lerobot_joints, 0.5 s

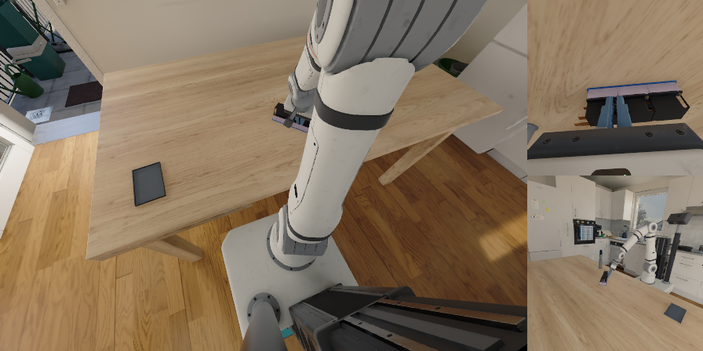R joints 23 6 131 -21 23 -137, 449 -201 811, 27 -27 -92, 74 67 2, 5. Torso joints 298. Base. Camera -13 126 1313, 48 -18 -86, -35 -94 0
{"j1.pos": 23.2, "j2.pos": 5.8, "j3.pos": 131.3, "j4.pos": -21.3, "j5.pos": 23.3, "j6.pos": -136.5, "grip.pos": 5, "t1.pos": 297.7, "forward.pos": 0.0, "left.pos": 0.0, "turn_left.pos": 0.0}

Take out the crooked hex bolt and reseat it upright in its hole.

{"j1.pos": 23.2, "j2.pos": 5.9, "j3.pos": 131.4, "j4.pos": -21.4, "j5.pos": 23.2, "j6.pos": -136.4, "grip.pos": 4, "t1.pos": 293.7, "forward.pos": 0.0, "left.pos": 0.0, "turn_left.pos": 0.0}
